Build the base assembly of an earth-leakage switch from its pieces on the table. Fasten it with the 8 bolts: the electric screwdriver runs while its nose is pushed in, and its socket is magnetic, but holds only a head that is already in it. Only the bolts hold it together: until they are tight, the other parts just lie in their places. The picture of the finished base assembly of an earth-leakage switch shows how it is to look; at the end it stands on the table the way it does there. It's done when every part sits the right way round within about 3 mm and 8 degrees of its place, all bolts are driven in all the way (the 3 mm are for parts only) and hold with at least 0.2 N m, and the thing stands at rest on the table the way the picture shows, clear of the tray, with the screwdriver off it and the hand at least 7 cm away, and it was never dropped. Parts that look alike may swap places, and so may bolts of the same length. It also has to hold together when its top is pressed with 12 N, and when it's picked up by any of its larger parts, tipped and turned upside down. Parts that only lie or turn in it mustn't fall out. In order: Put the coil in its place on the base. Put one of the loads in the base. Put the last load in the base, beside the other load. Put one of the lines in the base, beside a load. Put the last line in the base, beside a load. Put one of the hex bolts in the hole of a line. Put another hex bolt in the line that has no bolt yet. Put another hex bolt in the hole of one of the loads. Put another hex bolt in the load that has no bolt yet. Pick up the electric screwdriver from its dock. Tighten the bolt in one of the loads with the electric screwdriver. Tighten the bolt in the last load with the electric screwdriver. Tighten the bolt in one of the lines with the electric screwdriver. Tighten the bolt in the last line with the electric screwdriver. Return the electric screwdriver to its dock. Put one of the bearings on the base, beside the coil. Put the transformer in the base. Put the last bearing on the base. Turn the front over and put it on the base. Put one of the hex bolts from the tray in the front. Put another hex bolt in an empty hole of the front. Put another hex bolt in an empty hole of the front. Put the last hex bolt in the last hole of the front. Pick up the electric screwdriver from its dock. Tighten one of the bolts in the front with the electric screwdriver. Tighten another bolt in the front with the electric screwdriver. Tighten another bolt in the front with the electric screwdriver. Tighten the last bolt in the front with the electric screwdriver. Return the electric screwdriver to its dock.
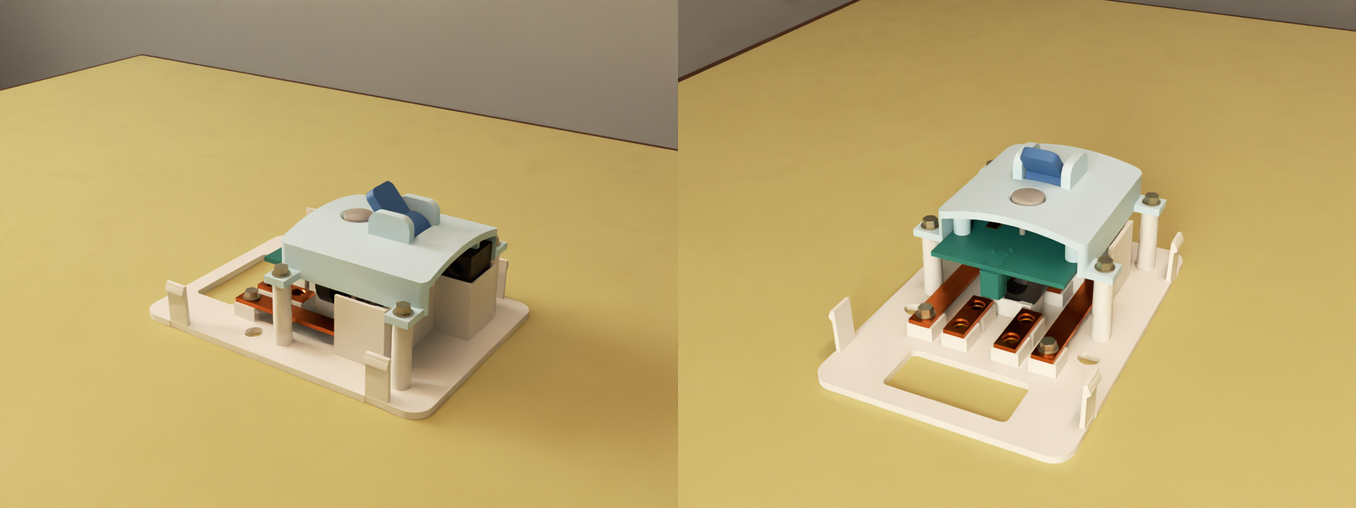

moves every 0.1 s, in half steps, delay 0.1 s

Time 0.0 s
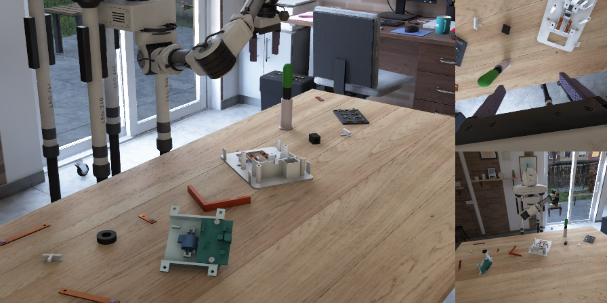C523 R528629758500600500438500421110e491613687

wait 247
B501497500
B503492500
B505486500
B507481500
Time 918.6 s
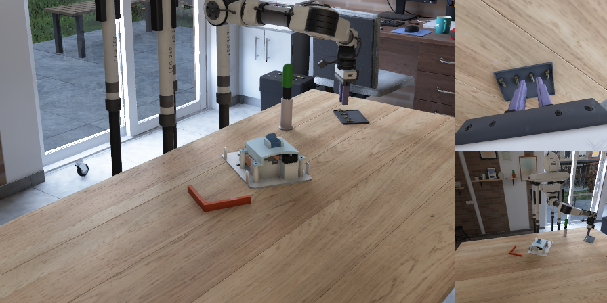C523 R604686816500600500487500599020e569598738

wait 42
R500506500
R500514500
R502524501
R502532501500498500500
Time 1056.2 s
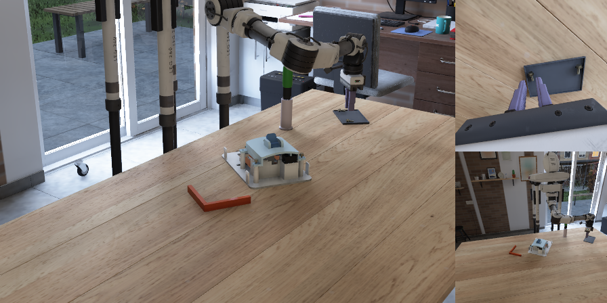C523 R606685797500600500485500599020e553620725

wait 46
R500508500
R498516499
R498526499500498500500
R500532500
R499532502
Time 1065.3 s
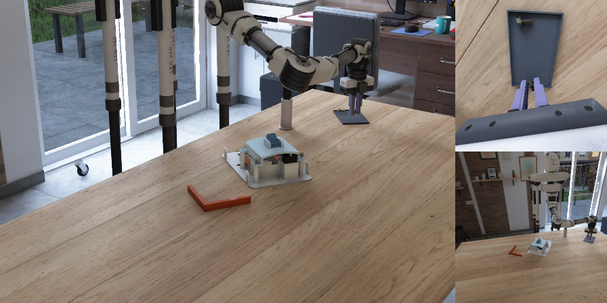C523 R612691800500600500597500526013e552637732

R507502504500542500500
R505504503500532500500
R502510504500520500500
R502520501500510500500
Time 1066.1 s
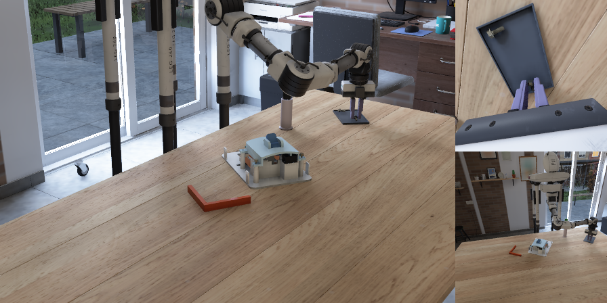C523 R613695801500600500600500499013e551640735

hold
R500502500
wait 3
R500500500500500500514
R500500500500500500507
hold
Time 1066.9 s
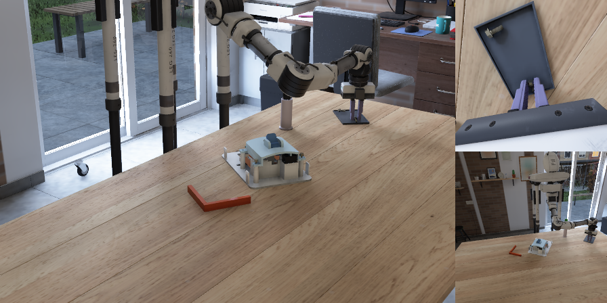C523 R613697801500600500600500499013e551641735

hold
hold
R500496500
R500490500
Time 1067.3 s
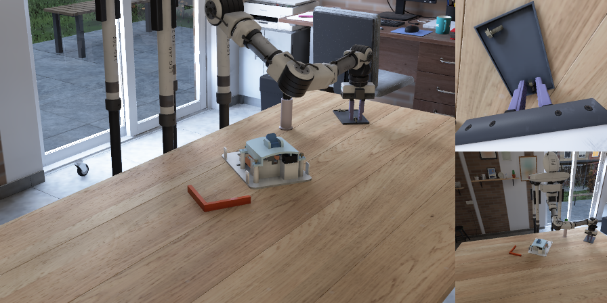C523 R613696801500600500600500499020e551641735

R500484500
R500478500
R500478500
R500482500
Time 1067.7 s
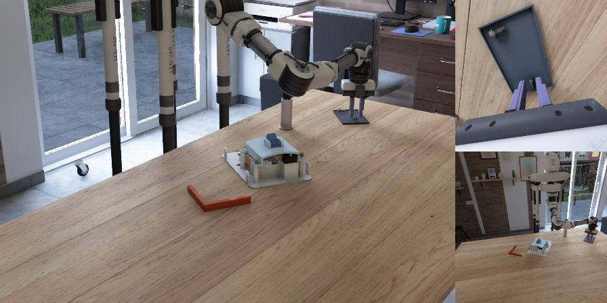C523 R613693801500600500600500499020e552639734

R500488500
hold
hold
hold
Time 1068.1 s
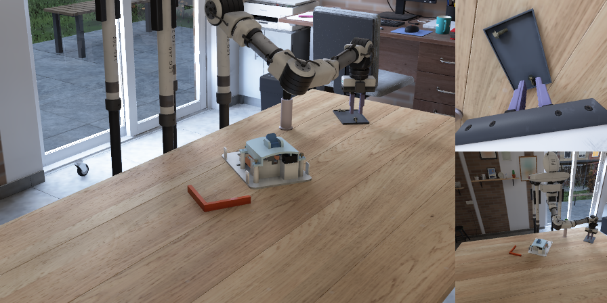C523 R613691801500600500600500499020e552639734

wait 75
R500494500
R500482500
R500464500
R500444500e511472493
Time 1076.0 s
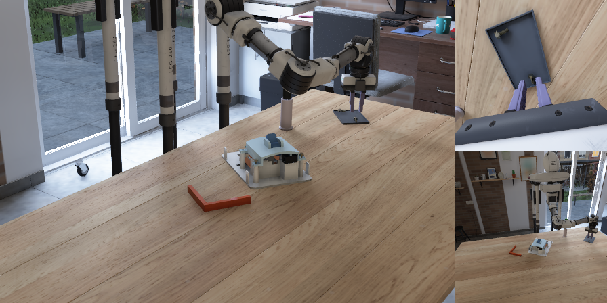C523 R613688801500600500600500499020e552638734

R500428500e520450486
R500422500e523434483
R500426500e522432485
R500436500e519434488
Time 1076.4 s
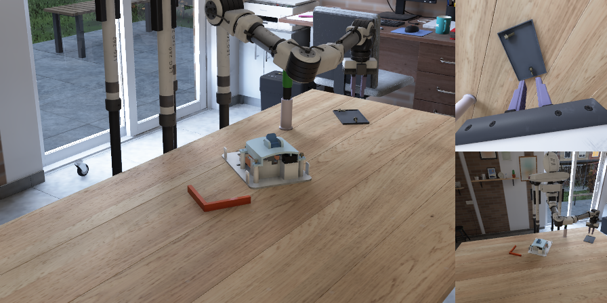C523 R613671801500600500600500499020e557625731

R502452501e512448491
R502468501
R500484500
hold
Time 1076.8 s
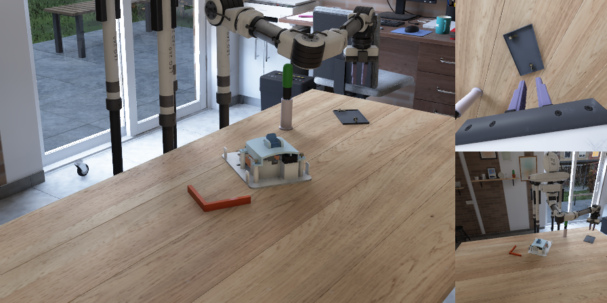C523 R613663801500600500600500499020e559618730

hold
R500500500
hold
B499501500
B493506500
B483516500
B473525500
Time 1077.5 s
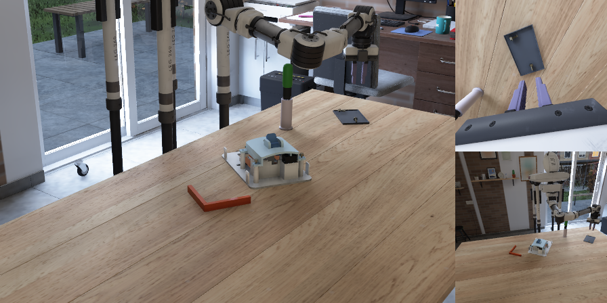C523 R613663802500600500600500499020e559618731

B466531500
B465531500
B470527500
B479519500
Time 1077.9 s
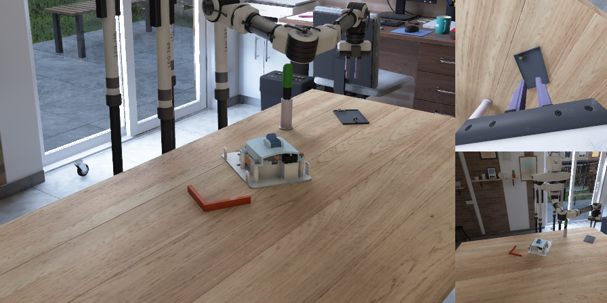C523 R610663820500600500600500499020e556618749

B490509500
hold
hold
hold
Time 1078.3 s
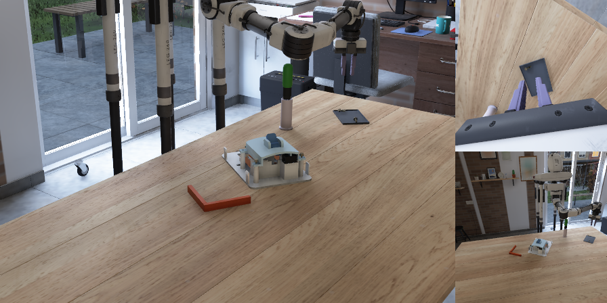C523 R608663828500600500600500499020e554618756

hold
hold
hold
hold
hold
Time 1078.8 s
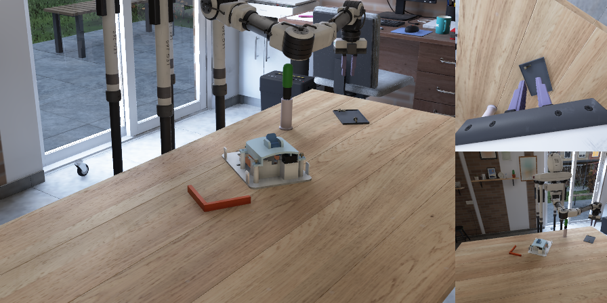C523 R608663827500600500600500499020e554618756

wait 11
R500504496496500500500
R503508490488500500500e510474503
R505516482478500501500e521450507
R508524474468500500500
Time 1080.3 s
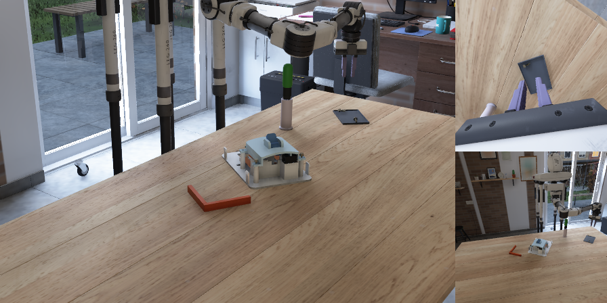C523 R609665825499600491600501499020e557612757

R508532470463500500500e533450526
R506534469461500500500e535444532
R506530466461500500500e537442540
R507530467461500500500e538452547
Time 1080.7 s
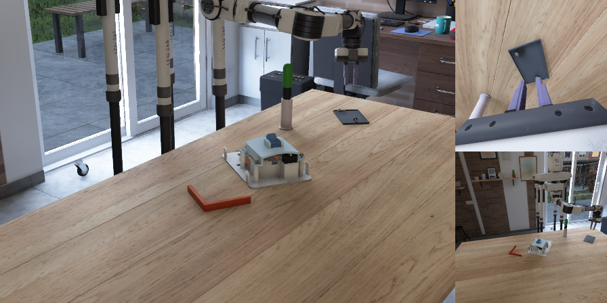C523 R610671819499594467600500499020e562604762

R507530467461500500500e538458554
R506530469461500500500e537466560
R506530469462500499500
R505532471462500499500
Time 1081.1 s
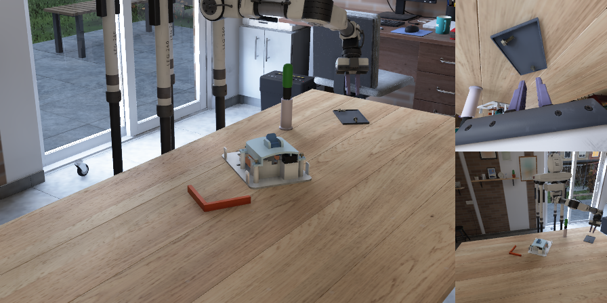C523 R612678812499581441600500499020e570595773

R506534478469500501500
R503540488481500501500
R501534494489500498500
R501524498
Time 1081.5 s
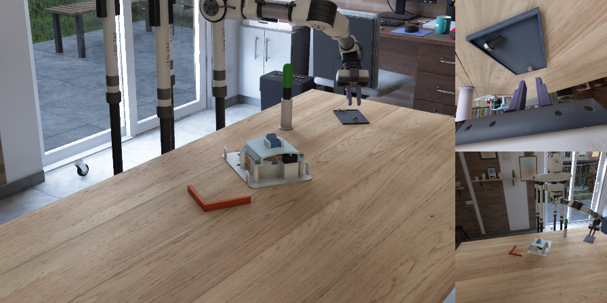C523 R613687808499567426600500499020e575601783

R502512501
R500506500
hold
hold
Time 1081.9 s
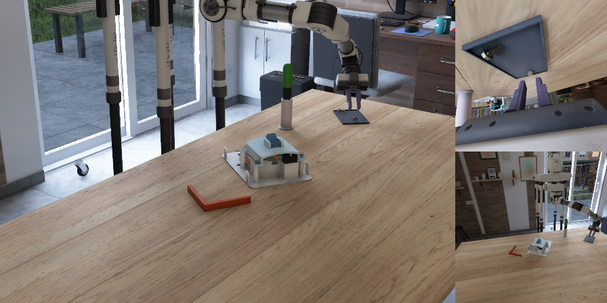C523 R613688808499567426600500499020e575603784

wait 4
R500502500
hold
R500502500
hold
hold
hold
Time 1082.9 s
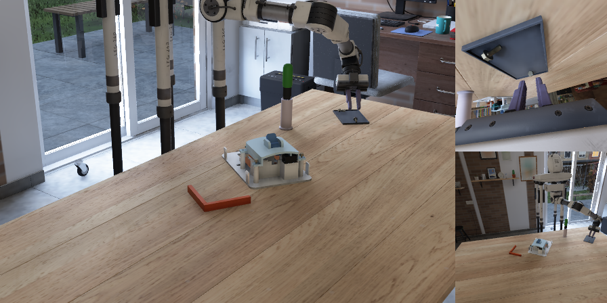C523 R613689808499567426600500499020e575603784

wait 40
R500504493
R501510487
R501516478
R503518471500498500500
R502520473
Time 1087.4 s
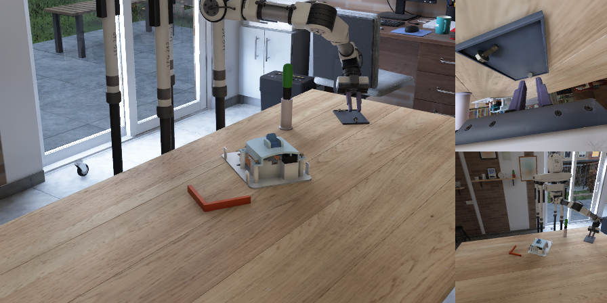C523 R613691804499567426600500499020e574604781

R500518477
R500516484
R501512491
R500510496
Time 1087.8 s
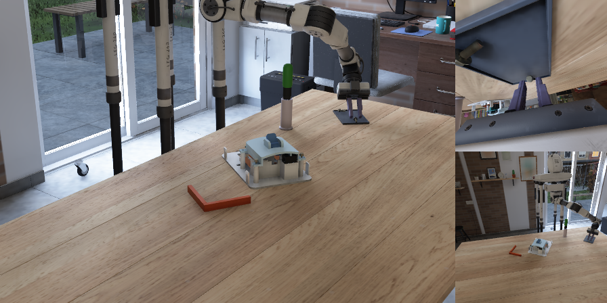C523 R613695800500567426600500500020e573606779

R501508498
hold
hold
R499500502500500500480
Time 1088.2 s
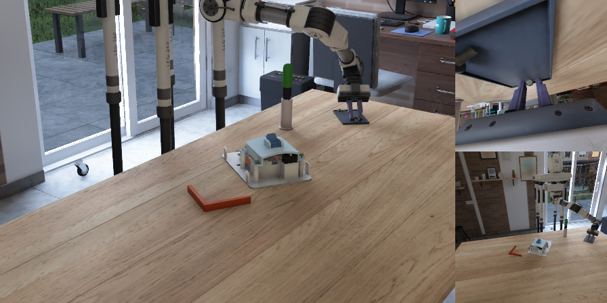C523 R613696799500567426600500500020e573606780

hold
hold
hold
hold
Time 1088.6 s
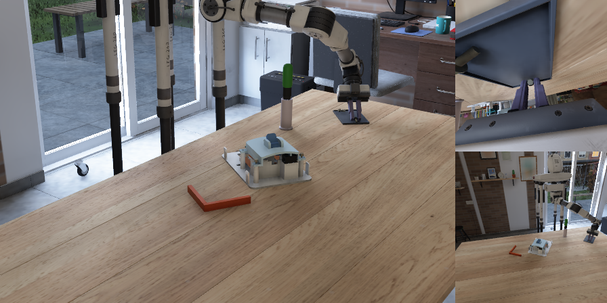C523 R613696800500567426600500500013e573606780

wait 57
R500496500
R500488500
R500474500
R501456498e498468492
R499442497
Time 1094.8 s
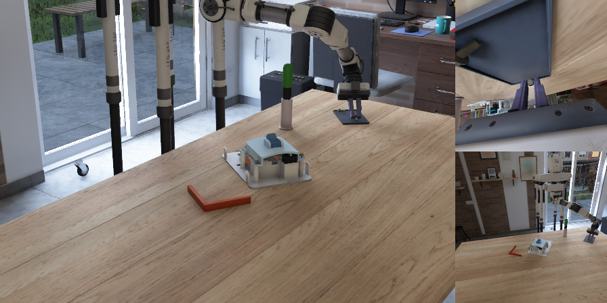C523 R613692800500567426600500500013e573602778

R498434499
R500430500e494454490
R501426498e496434500
R498428496e493426500
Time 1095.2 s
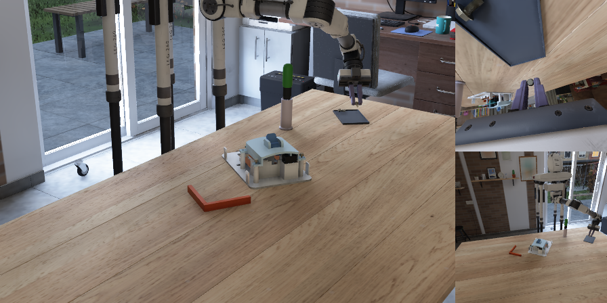C523 R613680799501567426600499500013e572595776

R496428491501502498500
R490436481505504496500e476446473
R484442468507506492500
R474450453510508487500
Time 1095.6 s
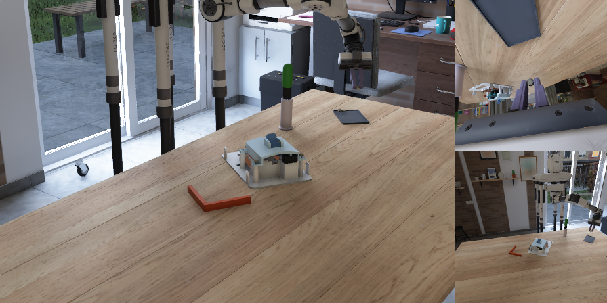C523 R612664797501568427600498499013e569581773

R464462433514510483500
R457476418516512479500
R455490410519514479500
R453500409520514477500
